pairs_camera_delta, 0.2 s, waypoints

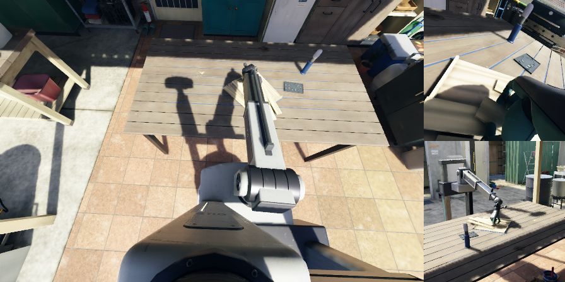R 315 -434 1097, -11 17 98, 98 -17 14, 15, tips 17 23 105, 17 73 105, 7 32 70, -8 29 64, -17 31 57. Base. Camera 884, 0 -36 -93

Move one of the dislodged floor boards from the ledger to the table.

position x=-2 y=-9 z=+3 grip=-14 thumb thumb_x=+1 thumb_y=+9 thumb_z=-3 index index_x=+1 index_y=-8 index_z=-3 middle middle_x=+0 middle_y=+0 middle_z=+0 ring ring_x=+0 ring_y=+0 ring_z=-1 little little_x=+1 little_y=+0 little_z=+2 | base forward=+0 left=+0 turn_left=+0.0
